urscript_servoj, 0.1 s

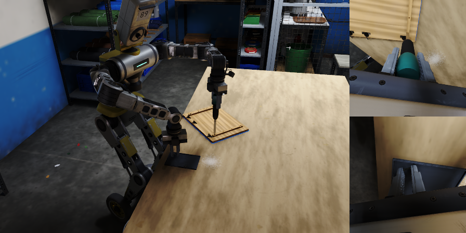R joints 102 36 -127 97 -83 60 104, 452 -188 15, 0 0 -100, 73 68 0, 15. L joints 96 10 -83 62 92 -100 -72, 533 42 198, -1 0 -100, 83 -56 -1, 36. Torso joints 334. Base. Camera 1148 -1082 888, -53 68 -51, 80 59 -4
servoj([1.7782, 0.6325, -2.2128, 1.7008, -1.4535, 1.0421, 1.8108]) # right
rq_move(220) # right
servoj([1.6679, 0.1726, -1.4520, 1.0752, 1.6007, -1.7409, -1.2493]) # left
rq_move(172) # left
set_torso([0.334])
set_base([0.000, 0.000, 0.0000])

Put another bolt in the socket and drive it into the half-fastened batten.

servoj([1.7764, 0.6314, -2.2139, 1.7001, -1.4556, 1.0400, 1.8122]) # right
rq_move(238) # right
servoj([1.6671, 0.1768, -1.4508, 1.0817, 1.6006, -1.7415, -1.2467]) # left
rq_move(195) # left
set_base([0.000, 0.000, -0.0001])
